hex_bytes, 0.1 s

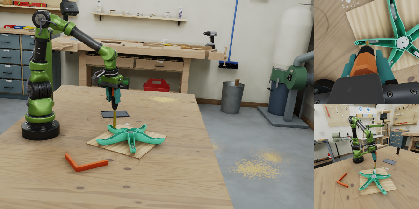R -172 447 1455, 10 98 14, 83 -1 -56, 36. Camera 626, 2 30 95, 100 -7 0

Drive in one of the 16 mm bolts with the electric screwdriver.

800800800800800800B9B
